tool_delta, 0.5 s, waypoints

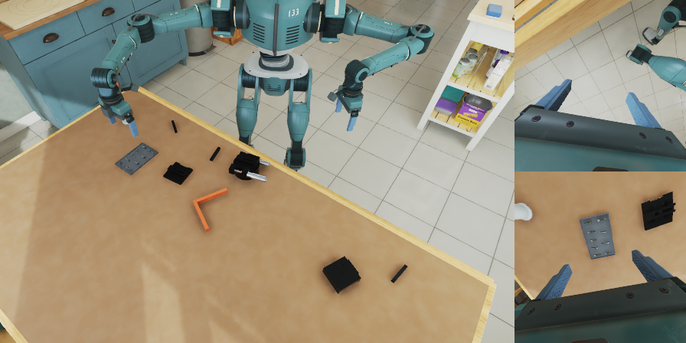R -486 837 900, 0 100 0, 82 0 -57, 110. L 337 855 969, 0 100 0, -24 0 97, 100. Base. Camera 1019, 0 77 64, 100 0 0

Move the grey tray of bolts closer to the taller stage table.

R503496668500501501500 L500500500
